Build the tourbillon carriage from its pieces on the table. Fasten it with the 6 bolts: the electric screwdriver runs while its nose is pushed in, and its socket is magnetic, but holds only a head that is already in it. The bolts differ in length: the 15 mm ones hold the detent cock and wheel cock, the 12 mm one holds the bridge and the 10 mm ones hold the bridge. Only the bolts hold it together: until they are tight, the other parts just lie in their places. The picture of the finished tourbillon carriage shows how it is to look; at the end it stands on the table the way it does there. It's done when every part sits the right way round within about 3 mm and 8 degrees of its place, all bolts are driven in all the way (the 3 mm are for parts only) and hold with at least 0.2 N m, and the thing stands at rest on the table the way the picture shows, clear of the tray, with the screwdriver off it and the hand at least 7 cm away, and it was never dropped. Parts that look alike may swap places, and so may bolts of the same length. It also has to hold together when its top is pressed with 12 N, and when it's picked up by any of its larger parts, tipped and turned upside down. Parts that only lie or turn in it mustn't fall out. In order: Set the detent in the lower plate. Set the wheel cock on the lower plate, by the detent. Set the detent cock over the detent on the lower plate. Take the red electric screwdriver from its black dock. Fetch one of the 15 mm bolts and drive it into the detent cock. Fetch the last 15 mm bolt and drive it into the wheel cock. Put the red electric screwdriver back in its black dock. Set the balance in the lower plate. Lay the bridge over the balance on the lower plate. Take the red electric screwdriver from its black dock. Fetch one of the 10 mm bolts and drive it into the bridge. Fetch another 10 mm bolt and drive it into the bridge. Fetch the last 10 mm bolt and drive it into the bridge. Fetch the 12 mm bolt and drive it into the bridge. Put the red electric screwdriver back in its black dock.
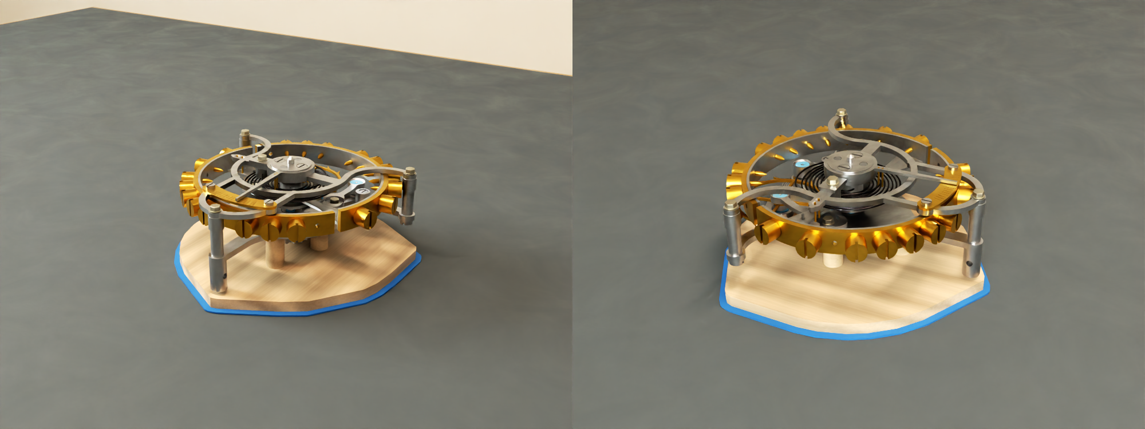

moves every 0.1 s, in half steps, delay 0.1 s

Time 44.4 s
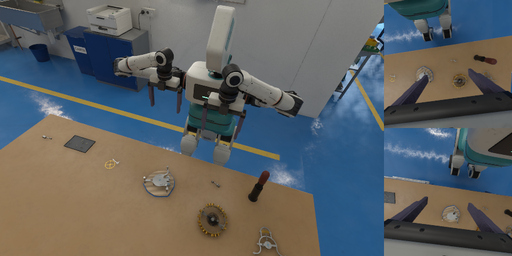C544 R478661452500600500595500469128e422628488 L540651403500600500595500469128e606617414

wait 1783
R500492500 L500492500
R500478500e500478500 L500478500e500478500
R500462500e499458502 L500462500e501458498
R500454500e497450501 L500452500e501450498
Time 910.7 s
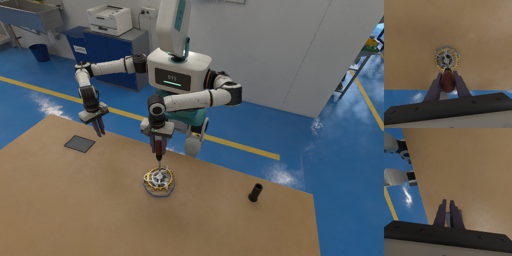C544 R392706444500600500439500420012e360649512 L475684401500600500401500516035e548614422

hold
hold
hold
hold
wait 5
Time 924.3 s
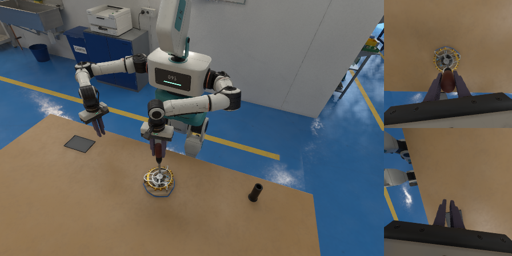C544 R392706444500600500439500420012e360649512 L475690401500600500401500515035e548619420

hold
L500514500
hold
hold
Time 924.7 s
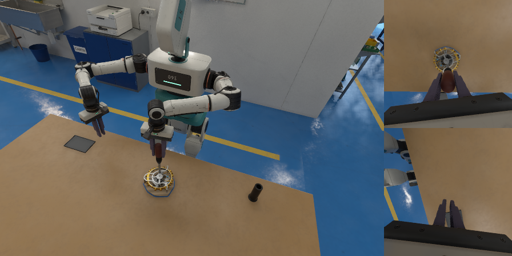C544 R392706444500600500439500420012e360649512 L475690401500600500401500516035e548619420

hold
hold
hold
hold
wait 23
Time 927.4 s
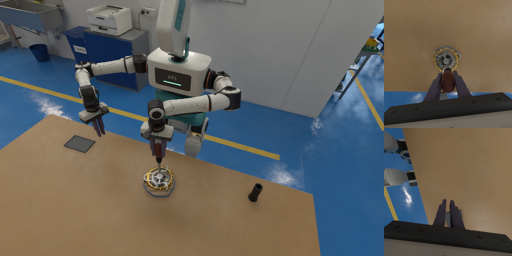C544 R392706444500600500439500420012e360649512 L475690401500600500401500516035e547619420

L500504500
L500484500
L504458500
L513430498
L536422494
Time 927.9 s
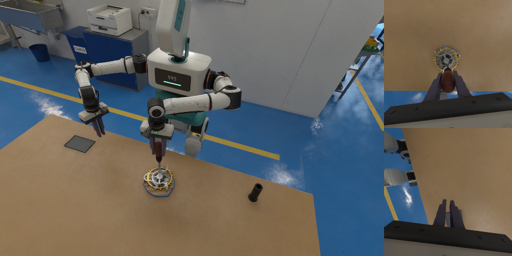C544 R392706444500600500439500420012e360649512 L476684401500600500401500517035e549615421

L566434489
L589454485
L599472484
L602484483
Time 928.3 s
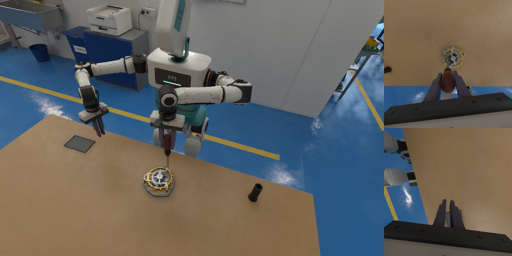C544 R392706444500600500439500420012e360649512 L491671398499600500401499516035e565613424

L601488480e578504522
L601490480
L602490483
L602490483
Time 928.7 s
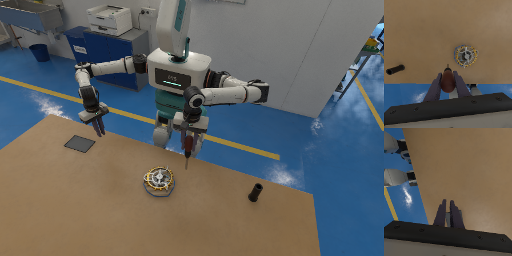C544 R392706444501600500439500420012e360649512 L514669394499600500401499517035e582615430

L603490481
L603492481
L604490484e555514534
L604490484
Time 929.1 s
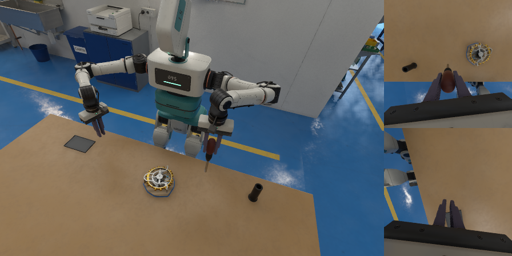C544 R392706444500600500439500420012e360649512 L537667390499600500401499517035e596619437

L603490481
L603492481
L603492481
L602492483
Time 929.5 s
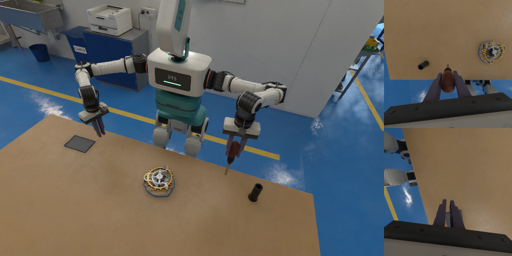C544 R392706444500600500439500420012e360649512 L560665386499600500401499517035e604623443

L602492483e521506523
L602496483
L598500483
L587510485501500498500
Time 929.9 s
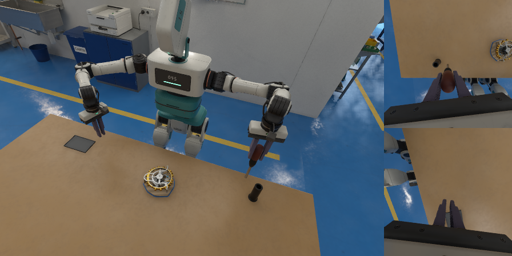C544 R392706444500600500439500420012e360649512 L583665382499600500401499517035e609626447

L569522486
L546532491
L519532495
L503526499
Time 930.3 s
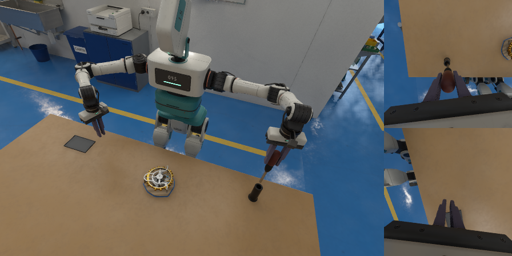C544 R392706444500600500439500420012e360649512 L597670380499600501401499516035e611629449

L499516502
L500506500
L498500499
hold
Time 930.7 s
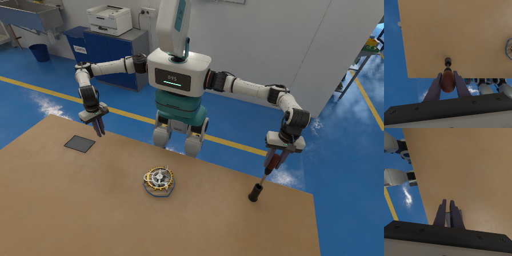C544 R392706444500600500439500420012e360649512 L597674380500600501401500517035e611630449

hold
L500498500
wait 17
L499510502
L499530502
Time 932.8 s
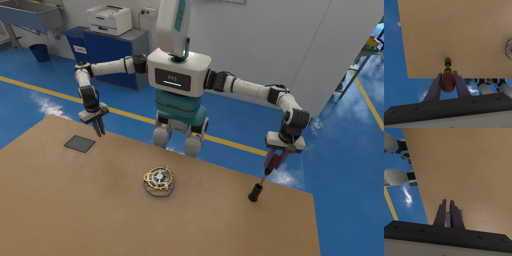C544 R392706444500600500439500420012e360649512 L597674380500600500401500517035e611630449

L500550500
L500560500
L500562500
L500562500
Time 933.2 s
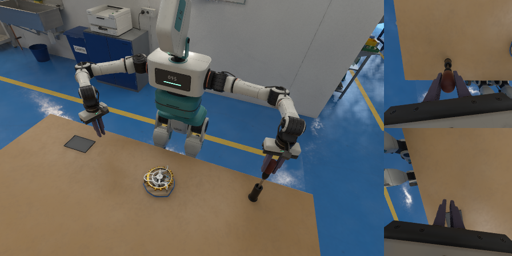C544 R392706444500600500439500420012e360649512 L597686380500600501401500517035e613634451

L500562500
L500556500e506506506
L499544502
L499532502
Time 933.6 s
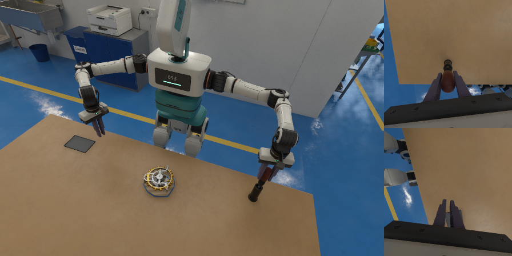C544 R392705444500600500439500420012e360648512 L597699380500600501401500516035e614636452

L500520500
hold
L500498500
hold
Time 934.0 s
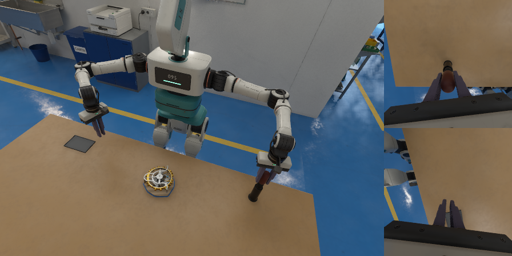C544 R392706444500600500439500420012e360648512 L597703380500600500401500517035e614637452

hold
hold
hold
L500500500500500500531
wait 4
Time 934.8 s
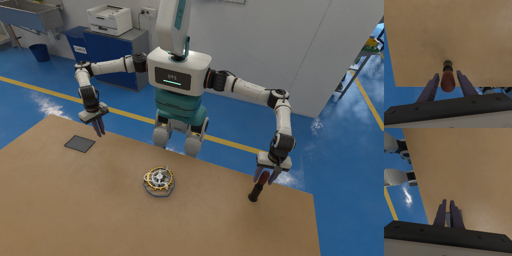C544 R392706444500600500439500420012e360648512 L597703380500600500401499516066e614637452

hold
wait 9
L500496500
L500482500
L500464500
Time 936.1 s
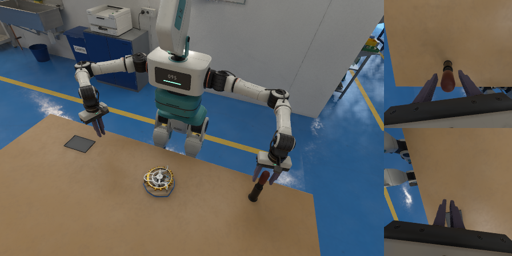C544 R392706444500600500439500420012e360648512 L597701380500600500401499517066e614636452

L499444502
L499430502
L500424500
L502426501
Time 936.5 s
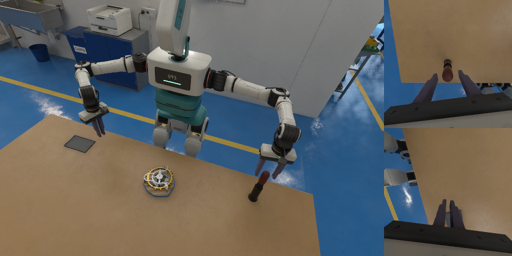C544 R392706444500600500439500420012e360648512 L596687380499600500401499517066e614634451

L502434501
L500444500
L500456500
L498466499
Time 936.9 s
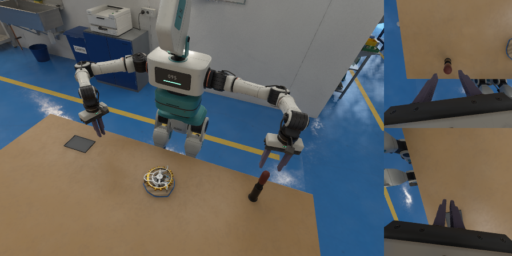C544 R392706444500600500439500420012e360648512 L597675380499600500401499517066e612631450

L500480500
L500494500
hold
hold
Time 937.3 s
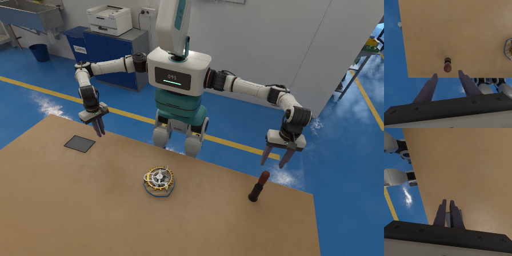C544 R392706444500600500439500420012e360648512 L597672380500600500401499517066e611630449

hold
hold
hold
hold
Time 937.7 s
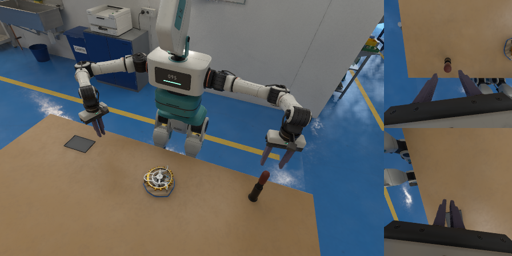C544 R392706444500600500439500420012e360648512 L597672380500600500401500517066e611630449

hold
hold
hold
hold
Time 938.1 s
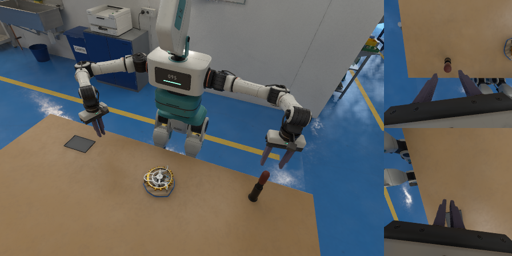C544 R392706444500600500439500420012e360648512 L597672380500600500401500517066e611630449

done
